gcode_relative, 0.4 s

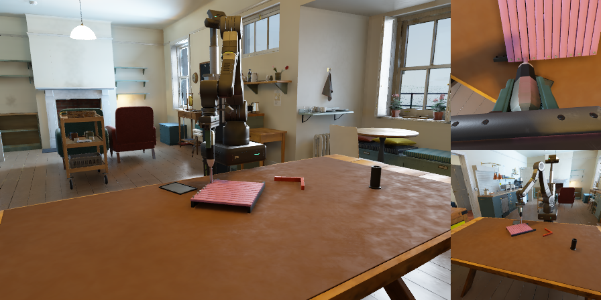R 343 -316 199, 0 0 -100, 67 -74 0, 33. Base. Camera 1463 -921 415, -84 51 -19, 52 85 -1

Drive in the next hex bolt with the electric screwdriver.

G91 G1 X0.0 Y0.0 Z0.0 A0.0 B0.0 C0.0 S0.3
